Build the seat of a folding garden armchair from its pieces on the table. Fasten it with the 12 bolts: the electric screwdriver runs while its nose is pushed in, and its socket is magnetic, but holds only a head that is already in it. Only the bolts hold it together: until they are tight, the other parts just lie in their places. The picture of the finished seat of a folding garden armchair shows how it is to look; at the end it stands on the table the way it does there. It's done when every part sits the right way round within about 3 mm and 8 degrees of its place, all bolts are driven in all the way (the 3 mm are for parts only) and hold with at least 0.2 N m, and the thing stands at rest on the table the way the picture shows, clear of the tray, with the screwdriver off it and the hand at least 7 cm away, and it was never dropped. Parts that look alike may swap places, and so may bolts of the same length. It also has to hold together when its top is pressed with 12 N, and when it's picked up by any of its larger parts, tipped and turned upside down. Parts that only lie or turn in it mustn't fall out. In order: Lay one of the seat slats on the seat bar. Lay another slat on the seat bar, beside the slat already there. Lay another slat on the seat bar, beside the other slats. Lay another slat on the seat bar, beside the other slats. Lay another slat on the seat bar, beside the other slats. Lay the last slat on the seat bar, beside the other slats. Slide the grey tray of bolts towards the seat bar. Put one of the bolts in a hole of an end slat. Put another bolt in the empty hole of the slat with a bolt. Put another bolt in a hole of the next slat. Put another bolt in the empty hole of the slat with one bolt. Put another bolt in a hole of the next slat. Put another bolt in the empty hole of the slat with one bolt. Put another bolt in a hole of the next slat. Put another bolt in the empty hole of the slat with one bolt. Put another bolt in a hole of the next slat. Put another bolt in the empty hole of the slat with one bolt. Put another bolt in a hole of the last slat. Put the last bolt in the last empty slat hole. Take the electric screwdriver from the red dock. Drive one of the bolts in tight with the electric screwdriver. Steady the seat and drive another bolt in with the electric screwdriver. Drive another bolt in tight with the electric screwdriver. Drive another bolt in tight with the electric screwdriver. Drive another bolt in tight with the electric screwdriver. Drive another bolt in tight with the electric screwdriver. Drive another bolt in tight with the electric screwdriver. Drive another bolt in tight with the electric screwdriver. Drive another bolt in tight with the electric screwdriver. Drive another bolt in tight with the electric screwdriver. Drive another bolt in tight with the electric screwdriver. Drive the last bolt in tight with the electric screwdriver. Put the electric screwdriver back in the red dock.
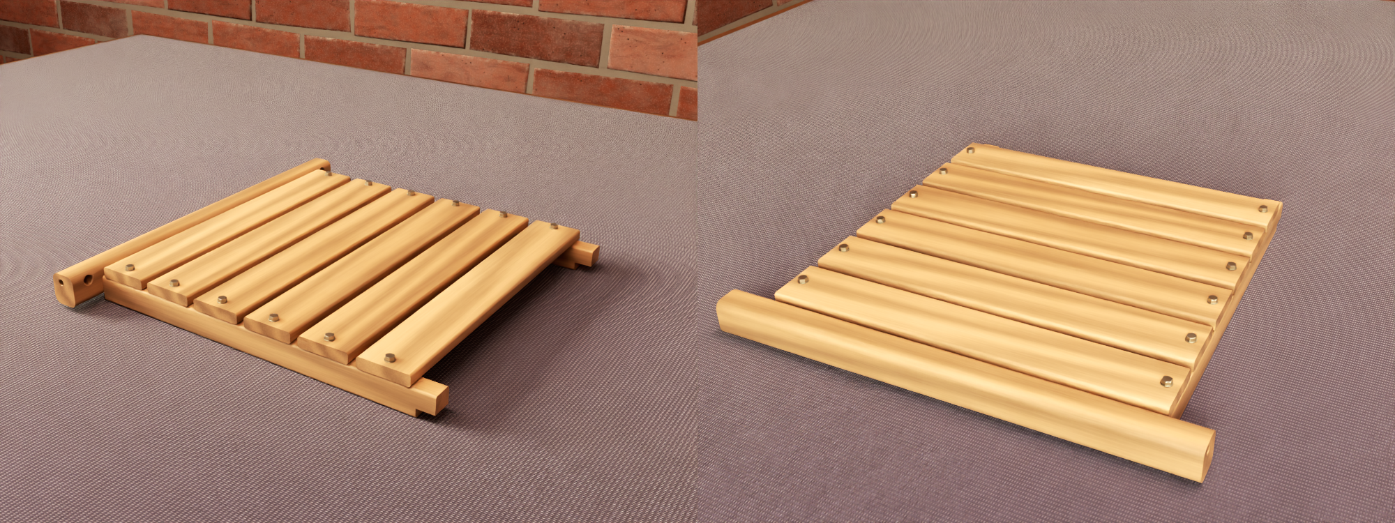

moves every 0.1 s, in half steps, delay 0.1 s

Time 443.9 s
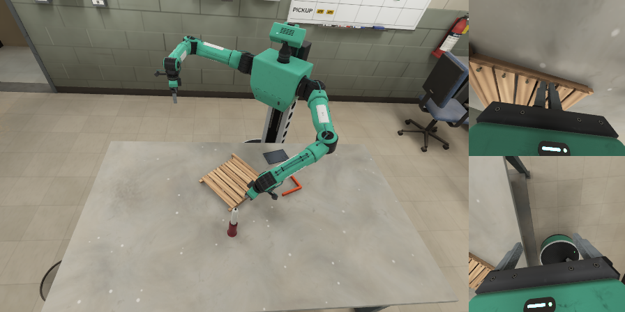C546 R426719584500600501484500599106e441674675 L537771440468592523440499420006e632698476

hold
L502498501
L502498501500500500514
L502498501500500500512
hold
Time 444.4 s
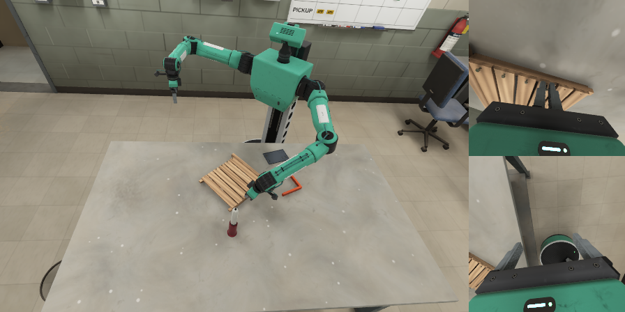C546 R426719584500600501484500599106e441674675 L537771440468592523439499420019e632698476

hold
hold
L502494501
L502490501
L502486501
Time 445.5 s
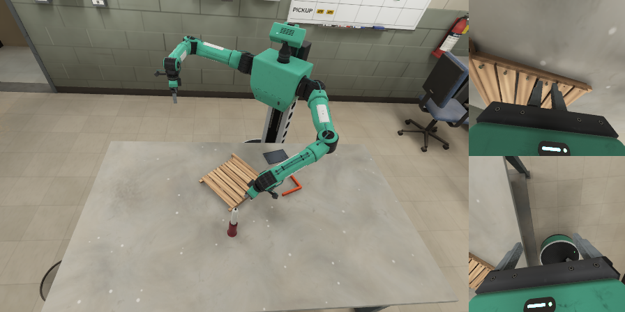C546 R426719584500600501484500599106e441674675 L537768440468592523439499421018e632697476

hold
hold
hold
hold
hold
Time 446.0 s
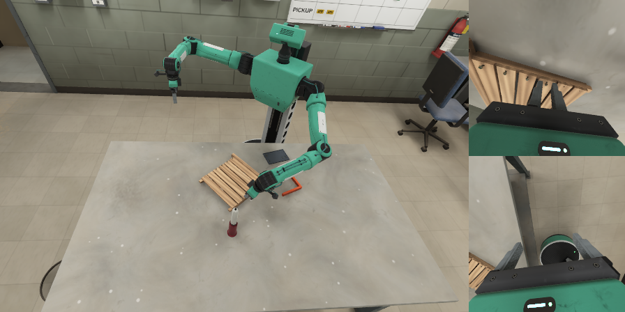C546 R426719584500600501484500599106e441675675 L537768439468592523440499420018e632720481

hold
hold
L502496501
L502490501
L509482505498494499500
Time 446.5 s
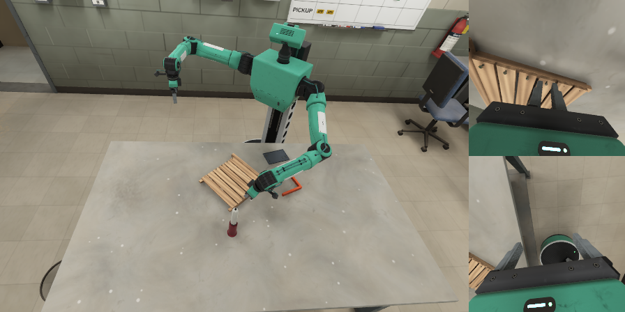C546 R426719584500600501484499599106e441675675 L537768440468592523440499420018e631720481

L519476507496488495500
L537476510492476489500
L558478514491464482500
L577484517491454478500
L587490519491446473495
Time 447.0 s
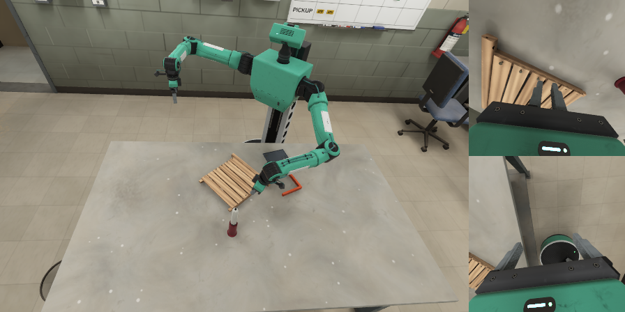C546 R426719584500600500484500599106e442675675 L551762443477597507468499405017e645717480

L593492525493442470500
L595490530498440470500
L591490537500438473500e547482504
L583492544503436477500
L574494553505436480500
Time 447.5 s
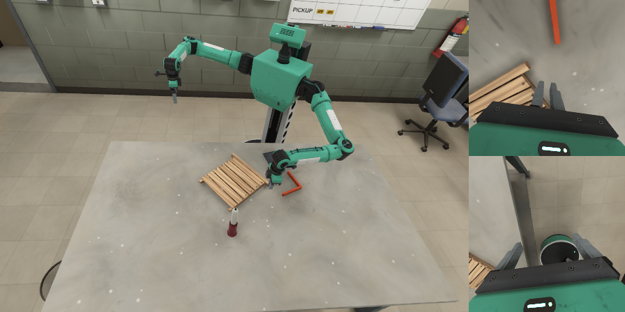C546 R426719584500600501484499599106e441675675 L573761451499600498519499402013e662713482

L566498560507436486500
L565498567507434490500
L563496570506432492500
L560496571508432493500
L556500571511434492500
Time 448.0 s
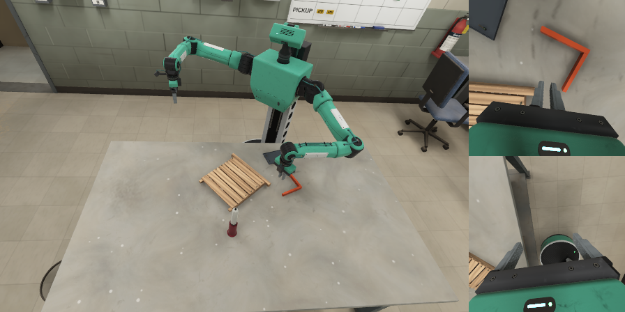C546 R426719584500600501484500599106e441675675 L590760469507600506572499431013e676713487

L549504572517438488500e540492518
L541506575524440488500
L530508578533446488500
L521512582543450486500
L515512581550454490500
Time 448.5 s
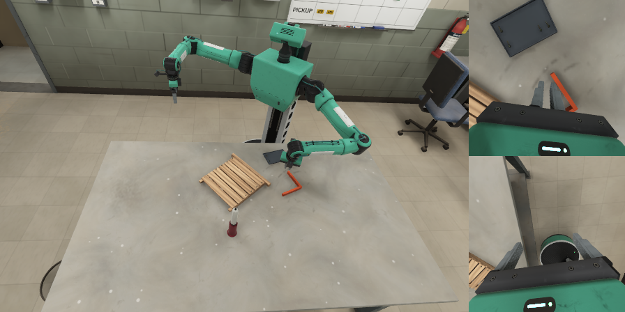C546 R426719584500600501484499599106e441675675 L600763492508592539598499482013e685712491

L511512580552454495500
L508512581552454499500
L506510581550454503500
L502512575546458506500
L500516567540464509500
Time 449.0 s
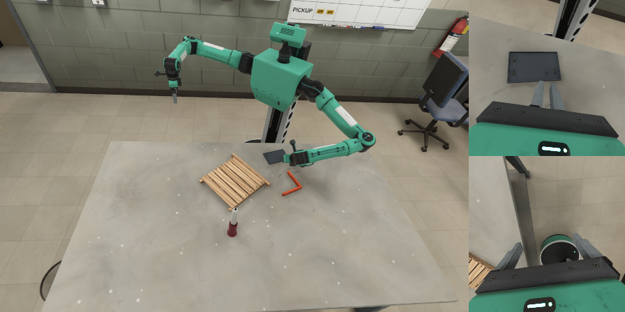C546 R426719584500600500484500599106e441675675 L601766511487569571598499519013e696712498

L497522555529474508500
L498524539517484506500
L496522525509490505500
L496516516
L498508508
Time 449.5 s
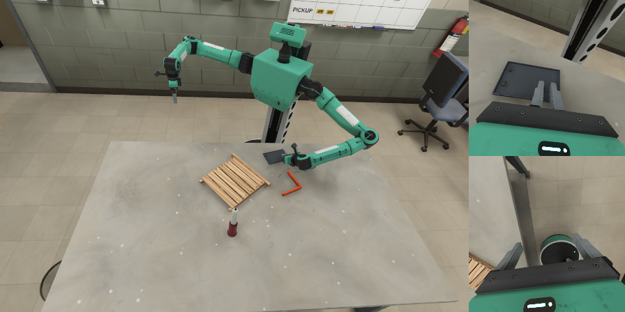C546 R426719584500600501484499599106e441675675 L600772520473556578594499533013e701713502

hold
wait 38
L502498496
L502496492
L504496484
L505496480500500500521
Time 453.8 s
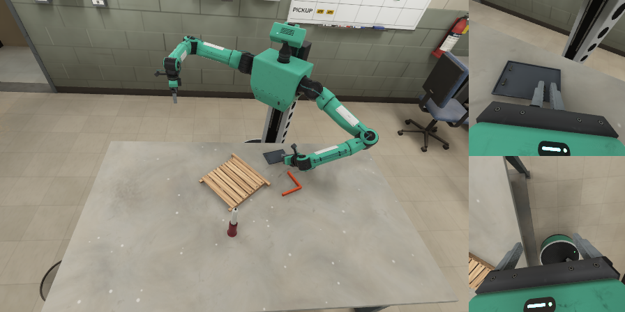C546 R426719584500600501484499599106e441675675 L600772519473556578594500533013e700713502

L505496480
L505498487
hold
hold
hold
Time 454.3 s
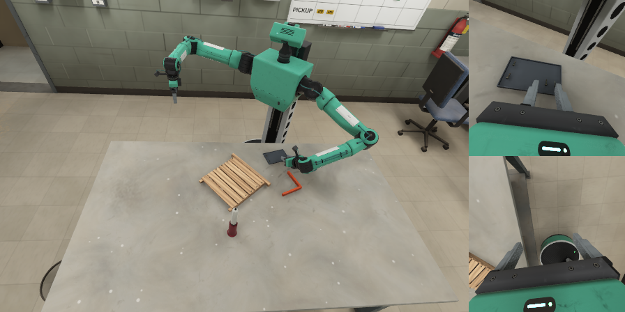C546 R426719584500600501484499599106e441675675 L601772515473556578594500533034e700713502

hold
hold
hold
hold
hold
L500498500
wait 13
L501498503500500500479
L500500504
L499502511
L496504516
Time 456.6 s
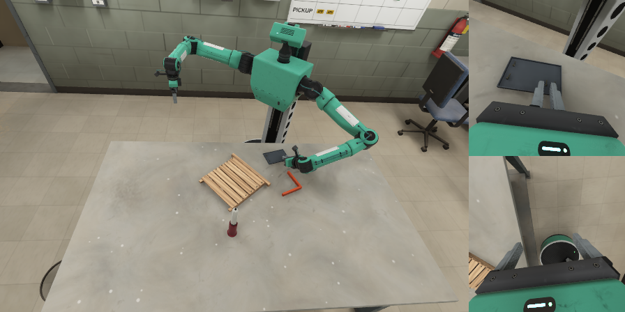C546 R426719584500600501484499599106e441675675 L601772516473556578594499533013e700713502

L495506520499498502500
L495506520
L496504516
L497502510
hold
